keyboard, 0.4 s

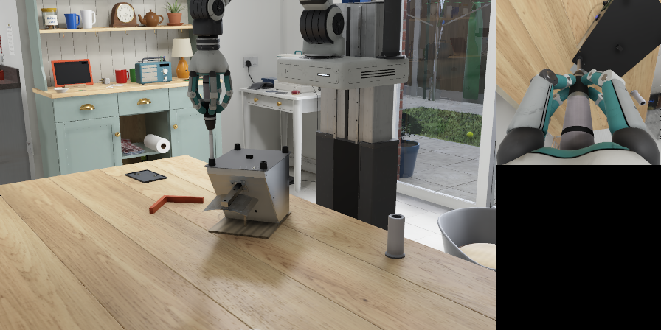R -104 229 1521, -1 100 -1, 78 0 -62, 25, tips 0 -20 146, 20 -6 146, 12 17 146, -12 17 146, -19 -6 146. Base. Camera 571, -1 24 97, 100 2 0

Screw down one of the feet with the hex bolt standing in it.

> r1 e15 x15 index 0 1 0 ring 1 2 1
